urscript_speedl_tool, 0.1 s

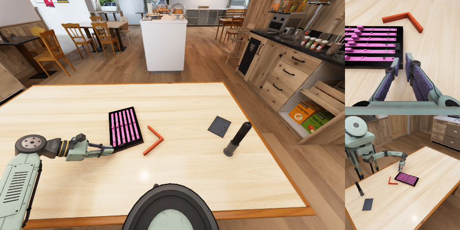R -313 517 275, 70 64 31, 40 0 -92, 15. Base. Head -2 45. Camera 559, 0 71 71, 100 0 0

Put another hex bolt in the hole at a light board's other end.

speedl(in_tool([-0.013, 0.002, -0.010, 0.02, 0.98, 0.03]), a=5)
rq_move(223)
set_base([0.000, 0.000, 0.00])
set_head([0.00, 0.00])
